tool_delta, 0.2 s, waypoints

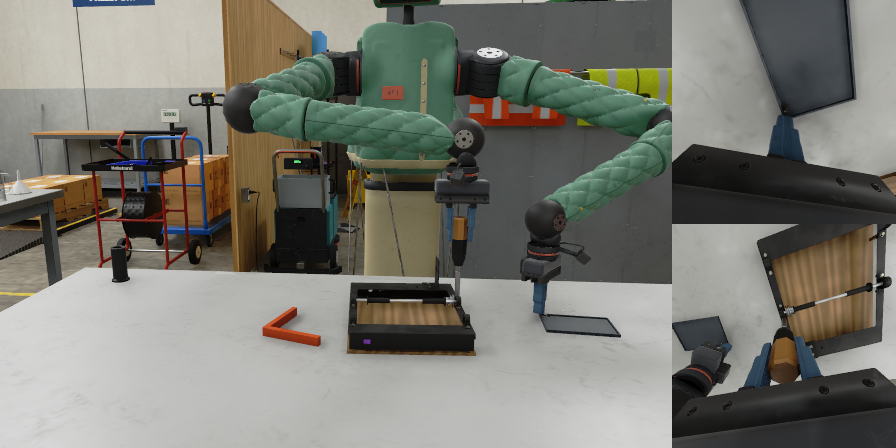R 269 276 1152, 0 100 -2, -99 0 11, 30. L 467 456 1185, 0 100 -1, -68 0 -74, 0. Camera 475, 0 21 98, 100 0 0

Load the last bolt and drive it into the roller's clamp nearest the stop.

R500500499500500500490 L503500501
